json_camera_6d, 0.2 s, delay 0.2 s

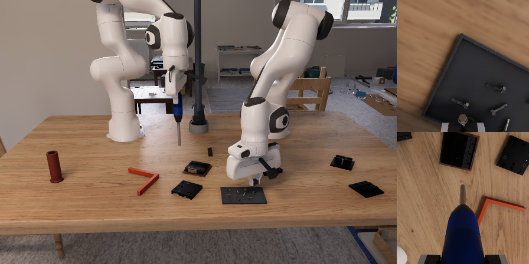R -76 -123 1170, 2 92 39, -14 38 -91, 35. L 192 169 1112, 5 95 30, -89 18 -42, 2. Camera 631, 0 -92 -38
{"right": {"position": [-0.076, -0.123, 1.170], "rotation": [0.990, 0.039, -0.137, -0.141, 0.384, -0.913], "gripper": 0.035}, "left": {"position": [0.192, 0.169, 1.112], "rotation": [0.451, 0.243, -0.859, -0.891, 0.177, -0.418], "gripper": 0.002}}

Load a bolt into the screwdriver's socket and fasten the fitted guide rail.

{"right": {"position": [-0.076, -0.123, 1.170], "rotation": [0.990, 0.038, -0.137, -0.141, 0.383, -0.913], "gripper": 0.000}, "left": {"position": [0.179, 0.153, 1.129], "rotation": [0.845, 0.060, -0.531, -0.519, 0.327, -0.790], "gripper": 0.005}}
